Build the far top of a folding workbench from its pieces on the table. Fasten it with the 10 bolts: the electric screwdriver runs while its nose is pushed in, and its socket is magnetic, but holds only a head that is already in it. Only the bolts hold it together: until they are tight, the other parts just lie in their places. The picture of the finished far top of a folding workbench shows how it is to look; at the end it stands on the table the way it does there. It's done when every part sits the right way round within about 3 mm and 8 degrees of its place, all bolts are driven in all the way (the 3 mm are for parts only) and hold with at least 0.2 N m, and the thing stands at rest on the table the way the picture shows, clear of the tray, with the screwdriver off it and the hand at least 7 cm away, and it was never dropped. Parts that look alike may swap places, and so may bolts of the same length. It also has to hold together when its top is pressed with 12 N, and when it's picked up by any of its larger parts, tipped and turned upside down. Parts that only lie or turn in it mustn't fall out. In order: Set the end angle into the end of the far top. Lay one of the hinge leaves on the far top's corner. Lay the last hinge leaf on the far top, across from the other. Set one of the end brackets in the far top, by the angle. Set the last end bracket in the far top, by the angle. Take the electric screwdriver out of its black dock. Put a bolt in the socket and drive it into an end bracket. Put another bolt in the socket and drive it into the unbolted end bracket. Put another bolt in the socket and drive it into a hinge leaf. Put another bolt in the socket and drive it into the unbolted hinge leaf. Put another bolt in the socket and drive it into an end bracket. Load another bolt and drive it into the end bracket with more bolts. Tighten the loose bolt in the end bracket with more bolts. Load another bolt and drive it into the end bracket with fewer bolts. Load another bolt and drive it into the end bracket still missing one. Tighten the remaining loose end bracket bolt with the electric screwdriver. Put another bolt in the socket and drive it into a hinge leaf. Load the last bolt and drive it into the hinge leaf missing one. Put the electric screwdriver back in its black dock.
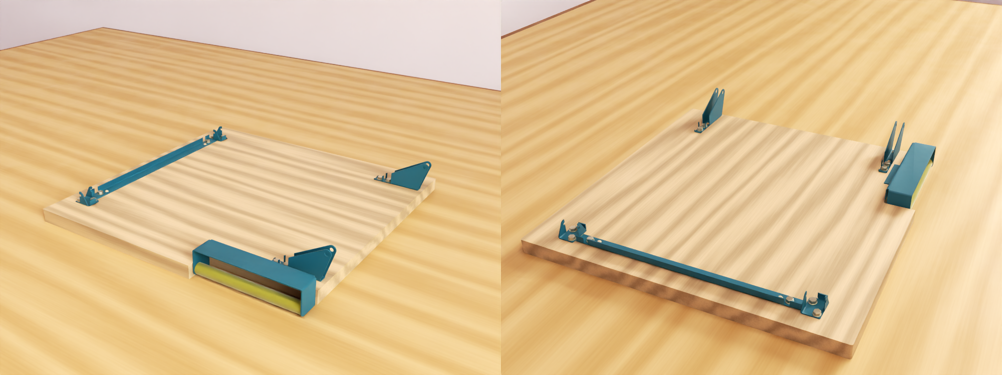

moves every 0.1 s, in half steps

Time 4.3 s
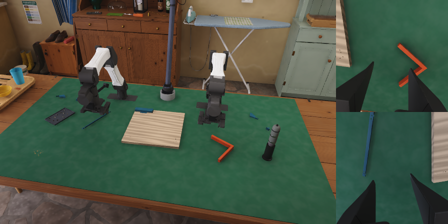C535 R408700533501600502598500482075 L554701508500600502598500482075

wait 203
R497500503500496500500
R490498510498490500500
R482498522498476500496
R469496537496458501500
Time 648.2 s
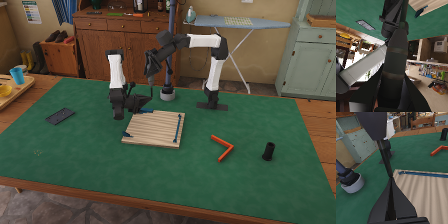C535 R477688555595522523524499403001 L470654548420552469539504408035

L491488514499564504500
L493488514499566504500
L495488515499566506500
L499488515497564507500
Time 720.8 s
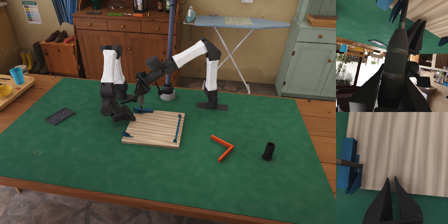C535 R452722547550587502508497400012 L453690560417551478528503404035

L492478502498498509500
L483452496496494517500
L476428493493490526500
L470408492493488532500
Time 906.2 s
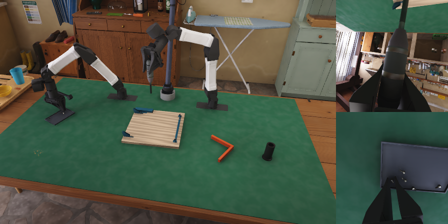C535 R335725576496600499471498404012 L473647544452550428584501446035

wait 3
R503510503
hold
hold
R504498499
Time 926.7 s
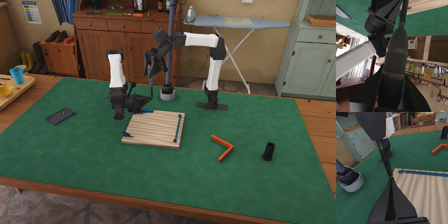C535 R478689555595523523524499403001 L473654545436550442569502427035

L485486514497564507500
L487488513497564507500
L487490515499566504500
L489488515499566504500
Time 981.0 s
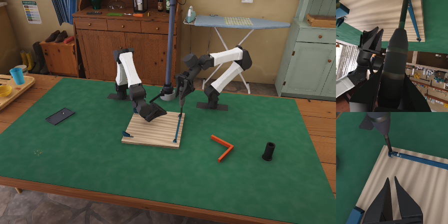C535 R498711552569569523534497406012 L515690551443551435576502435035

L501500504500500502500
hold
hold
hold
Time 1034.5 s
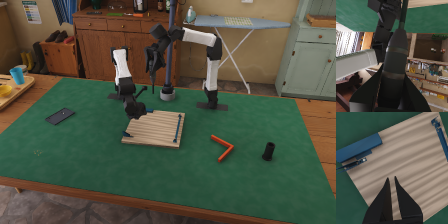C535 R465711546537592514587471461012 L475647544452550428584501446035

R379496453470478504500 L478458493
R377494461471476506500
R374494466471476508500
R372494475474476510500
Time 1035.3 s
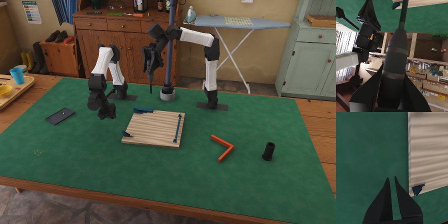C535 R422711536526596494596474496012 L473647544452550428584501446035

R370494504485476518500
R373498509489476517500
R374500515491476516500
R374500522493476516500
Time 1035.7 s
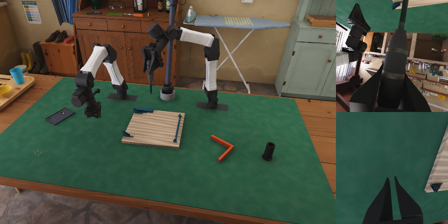C535 R400711537517598490598484512012 L473647544452550428584501446035

R373502530495476515500
R377502535498476517500
R380502543500476516500
R382500548501476516500
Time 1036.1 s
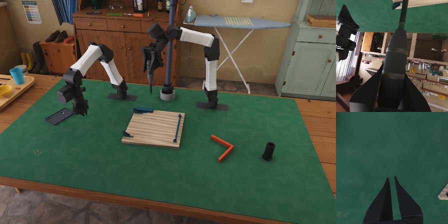C535 R379711542509599489596494527012 L473647544452550428584501446035

R382500552503476514500
R384500558505474513500
R387500562507474513500
R392500569507474513500
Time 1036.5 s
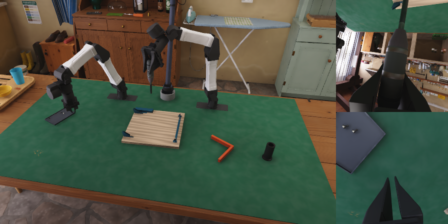C535 R359711552502600492591502541012 L473647544452550428584501446035

R397502572508476510500
R404508576510476508500
R416516574510478506504
R439526558507484505500
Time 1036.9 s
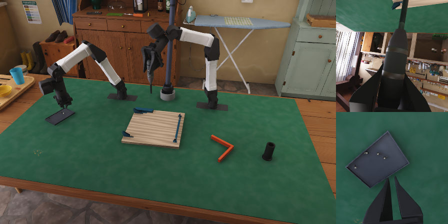C535 R342712564497600497584504554016 L473647544452550428584501446035

R461538539505490503500
R482542522
R492538512
R497524507502498500500
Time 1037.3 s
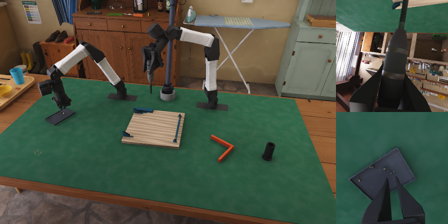C535 R337717569495600499582505557016 L473647544452550428584501446035

R499512504502500500505
hold
R499506504502500500496
hold
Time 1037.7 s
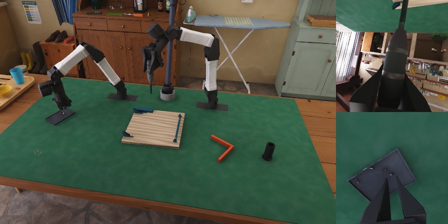C535 R337718569495600499581505558018 L473647544452550428584501446035

hold
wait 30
R500508502500498500500
R502510500500492500500
R502514500500486500500
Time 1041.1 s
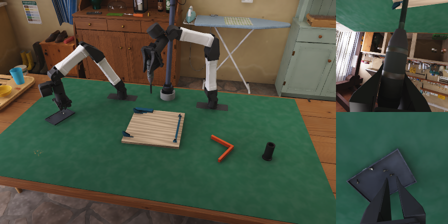C535 R338719569495600499580504560018 L473647544452550428584501446035

R502520500498482500500
R502526498498482500500
R503526497500488500500
R500520500
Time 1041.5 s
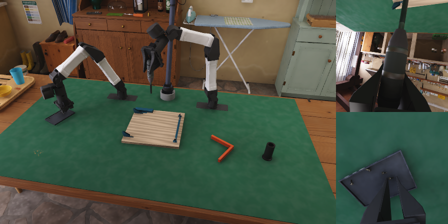C535 R338723569496600498574504567018 L473647544452550428584501446035

R500516500
R502514502
R504512501
R504510499502498498482
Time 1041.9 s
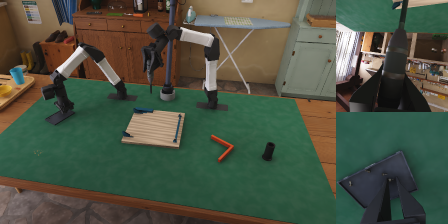C535 R338725569495600498574505567018 L473647544452550428584501446035

R502508502502498498500
hold
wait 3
R500502498
R500488498500502500500
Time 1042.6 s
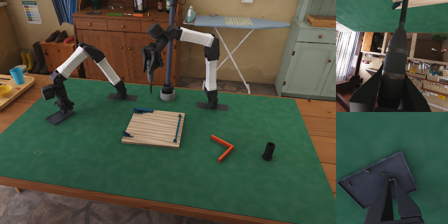C535 R338724569495600498574505567010 L473647544452550428584501446035

R498482500498516500500
R499484506498540498500
R501490506498564498500
R504496507498582498500
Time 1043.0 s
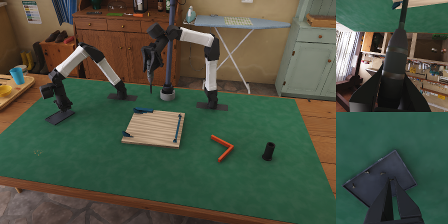C535 R338722570496600499586505551010 L473647544452550428584501446035

R506500507496592499500
R507502505495594497500
R508502500495596497500
R507502494497596497500
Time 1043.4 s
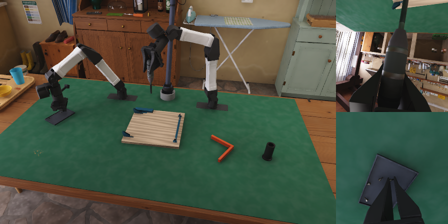C535 R339722571496600498600504499010 L473647544452550428584501446035

R508502488498596498500
R506502482498596498500
R504504481496594499500
R501504477496592499500
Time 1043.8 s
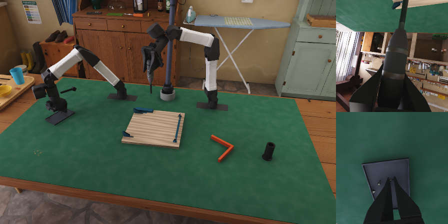C535 R341722568496600498583503445010 L473647544452550428584501445035

R500506480497582497500
R499512484499560496500
R498518490500538498500
R501518496
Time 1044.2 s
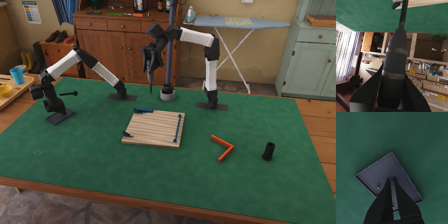C535 R341724565496600499555501417010 L473647544452550428584501445035

R502514498
hold
R501508504500502498514
R501506504502502498508
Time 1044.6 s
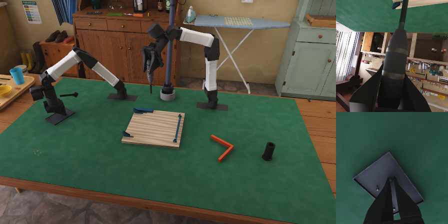C535 R341725564496600498553501415011 L473647544452550428584501445035

hold
hold
R500506502
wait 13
R500504502500500500500
R500494500
R500482500500496500500
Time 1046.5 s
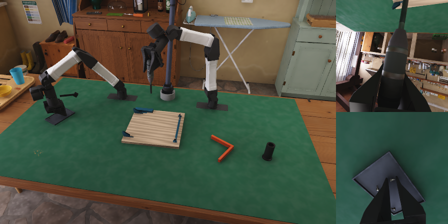C535 R341725564496600499553501416018 L473647544452550428584501445035

R500474502500484502500
R499472504501468504503
R501476504501444504500
R503482505503426503494
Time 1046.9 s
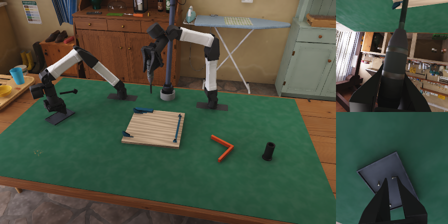C535 R341721565496600499571502429017 L473647544452550428584501445035

R506488507503414503500
R506490507505410503500
R503492503505410503500
R500492500504410501500
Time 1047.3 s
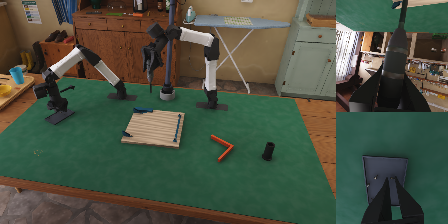C535 R342720566495600499597504475015 L473647544452550428584501445035

R499492494504408501500
R498492490503408503497
R499492486503410503507
R501492485503416503500
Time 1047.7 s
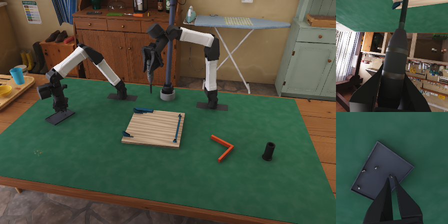C535 R342719565495600498596505529012 L473647544452550428584501445035

R501494485502432502500
R502496489502452502500
R501498494500472502500
hold
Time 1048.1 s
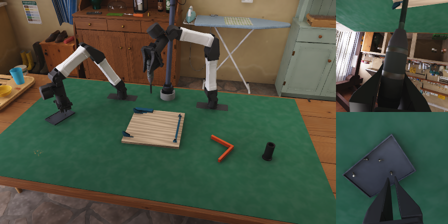C535 R342719563495600498585505553012 L473647544452550428584501445035

hold
hold
hold
hold
R499496496
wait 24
R502504498500500500500
R503514497500504498500
R505524497500508498500
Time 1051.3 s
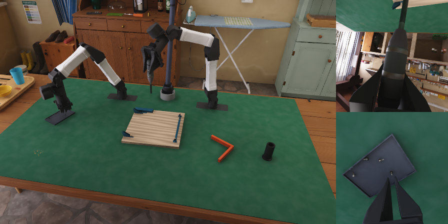C535 R342720563495600498585505552012 L473647544452550428584501445035

R507532494500508498500
R505534495502508498500
R503528497
R504522499
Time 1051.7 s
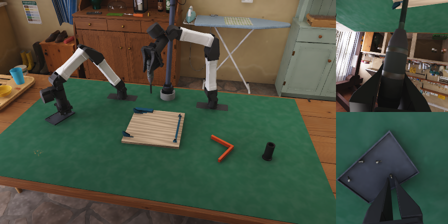C535 R342724562496600498587505549012 L473647544452550428584501445035

R504516499500500498500
R502512500
hold
R503508497500500500488
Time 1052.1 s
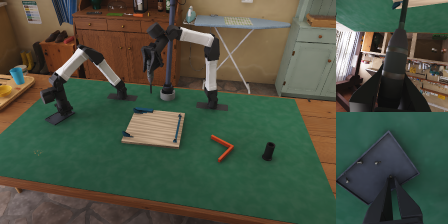C535 R342725562495600498587505549008 L473647544452550428584501445035

hold
hold
hold
hold
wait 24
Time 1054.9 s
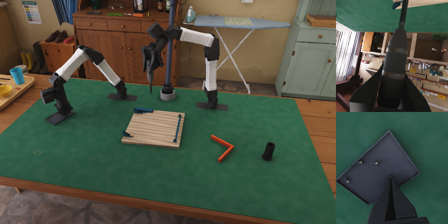C535 R342725563495600498587505549001 L473647544452550428584501445035

R502502500
R498488502500500500500
R498472500
R496452499
R500434492496502501500
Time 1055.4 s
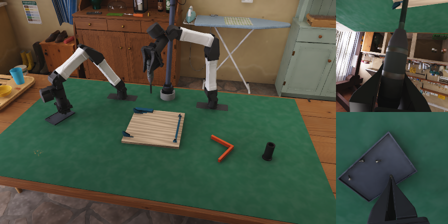C535 R342721563496600499587504549001 L473647544452550428584501445035

R509424486494504501500
R528428479491510498500
R559444471488518492500
R588460460486526485500
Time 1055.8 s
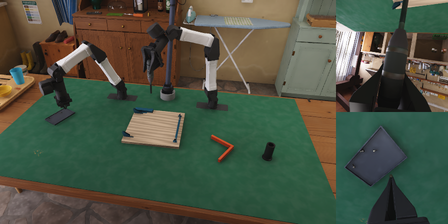C535 R349710559499600494591504542001 L473647544452550428584501445035

R604470453484532481500
R614476450483536479500
R621478453484538475500
R624480458488538472500
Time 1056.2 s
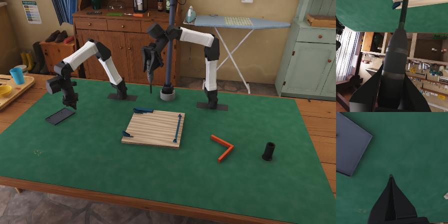C535 R368706551510598483597494522001 L473647544452550428584501445035

R625482464491536469500
R629482470495536466500
R629482474498536464500
R630480478504536462500
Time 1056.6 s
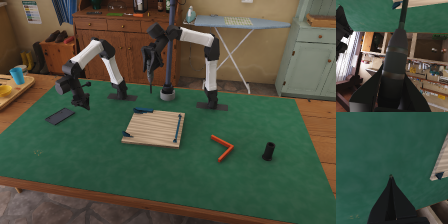C535 R390703545525594477597474501001 L473647544452550428584501445035

R629480482508534461500
R632478485514534460500
R631478492518534459500
R632480496524532458500
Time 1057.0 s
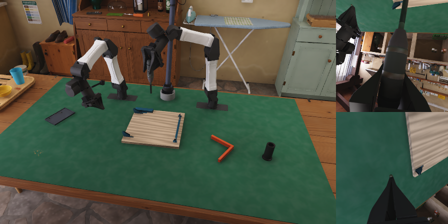C535 R412700543542588478586453479001 L473647544452550428584501445035

R633480501531532454500
R632478506539534455500
R631478510547534455500
R632480514556534455500
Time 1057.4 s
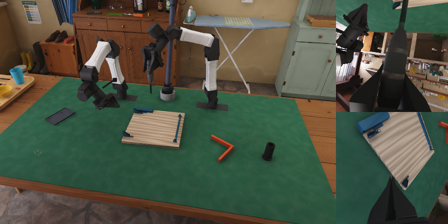C535 R435696543561578487564441451001 L473647544452550428584501445035

R629480521564532457500
R624478526571532460500
R619476529578530462500
R614476532583528467500
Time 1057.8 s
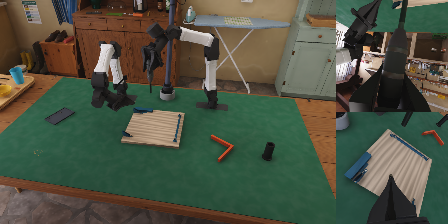C535 R456692547578563503539457419001 L473647544452550428584501445035

R606476534584524473500
R594478535577520479500
R581480533562516484500
R565484527545510490500
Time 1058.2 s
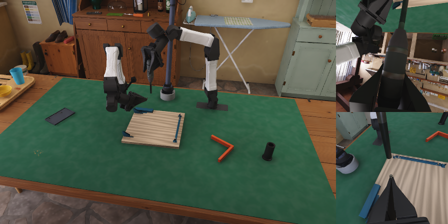C535 R472689553586548518525491404001 L473647544452550428584501445035

R547488518
R529492510509502496500
R514496507
hold
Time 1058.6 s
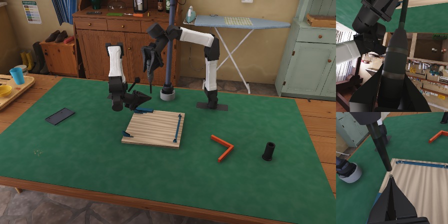C535 R477688554587546520523497403001 L473647544452550428584501445035

hold
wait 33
R502498502 L493470495
R500498500500500500500 L491480498496498517500
R500498500 L491488498
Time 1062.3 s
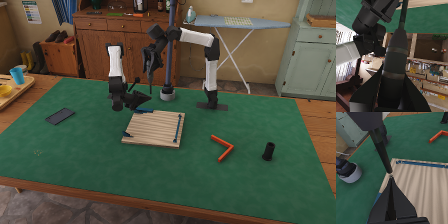C535 R476688554587546519523498403001 L473648544452550428584502445035

L493486497
L493478495
L493470495
R502494498500500498500 L494472499495498515500
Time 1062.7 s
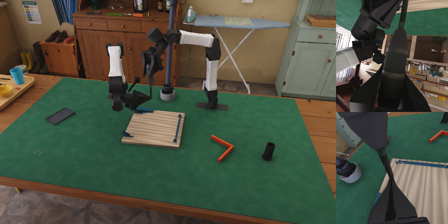C535 R476688554587546520523498403001 L473652544452550428584501445035

R502486498501502494500 L496478499496498511500
R504482499500502492500 L500480498496498511500
R506480499 L504482499496498509500
R504480499 L504484501
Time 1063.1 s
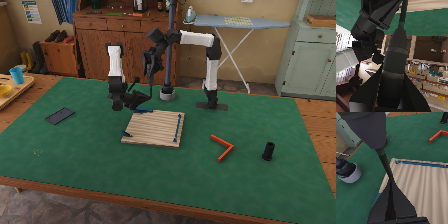C535 R477688554587545520523498403001 L474653544452550428584501445035

L502484500
L502484500
R502480498500500490500 L504484501
R502480498504502479500 L502488498499498504500
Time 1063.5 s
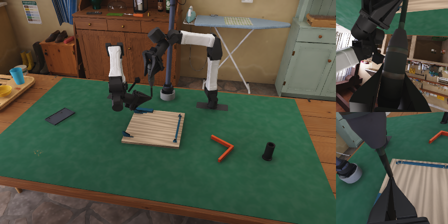C535 R476688554587545520523498403001 L474653544452550427584502446035

R502480498506502464500 L499492494
R504480499512504454500 L493492497498516502500
R506480501514504452500 L486492503500540502500
R504480499510504461500 L483492508501556504500
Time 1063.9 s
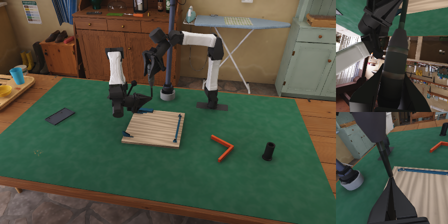C535 R477688555594526522523499403001 L473654545444551435576501435035

R501478494506504472500 L484490510499562506500
L485486514497564507500
L487484513497564507500
L487484513497564507500
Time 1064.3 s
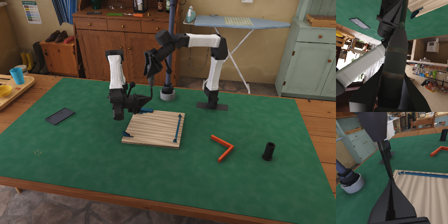C535 R477688555595521523523498403000 L471654547424552462546503411035

L488486513499564506500
L491486514497564507500
L493486514497566507500
L493486514497566507500
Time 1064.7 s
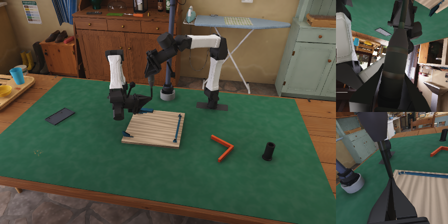C535 R477688555595521523523498403001 L470654551415552495509505401035

L495486513497564507500
L497484507497546507500
L498484498
R501484494503504493500 L496478493496508509500
